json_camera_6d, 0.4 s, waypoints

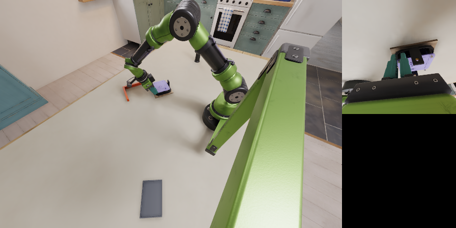R -101 -143 713, 38 39 84, -39 -75 53, 12. Camera 1297, 0 -59 -81
{"arm": {"position": [-0.101, -0.143, 0.713], "rotation": [-0.839, 0.528, 0.130, -0.392, -0.753, 0.529], "gripper": 0.012}}

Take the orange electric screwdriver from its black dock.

{"arm": {"position": [-0.101, -0.144, 0.711], "rotation": [-0.839, 0.528, 0.130, -0.392, -0.753, 0.528], "gripper": 0.012}}
